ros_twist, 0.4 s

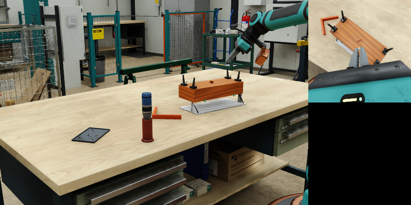R 642 -45 236, 53 34 -78, 70 -69 18, 6. Camera -587 1229 505, 80 -54 -26, -57 -82 -2

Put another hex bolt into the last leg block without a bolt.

twist: {linear: {x: -0.027, y: -0.193, z: -0.092}, angular: {x: 0.27, y: 0.19, z: -0.30}}
gripper: {position: 0.000}
